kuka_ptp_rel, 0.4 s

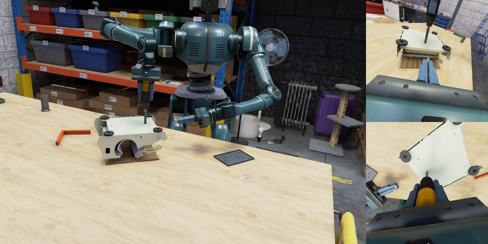R joints 105 50 -108 95 -81 83 44, 488 -264 237, 0 0 -100, -1 -100 0, 35. L joints 42 19 -66 80 -63 33 -77, 464 -118 134, 8 -97 -22, -100 -8 1, 2. Torso joints 414. Base. Camera 1680 -133 579, -94 2 -35, 0 100 6

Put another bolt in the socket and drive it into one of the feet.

R: PTP_REL {A1 0.08, A2 -0.20, A3 -0.09, A4 0.03, A5 -0.17, A6 0.23, A7 0.04}
R: GRIP(0.1)
L: GRIP(0.0)
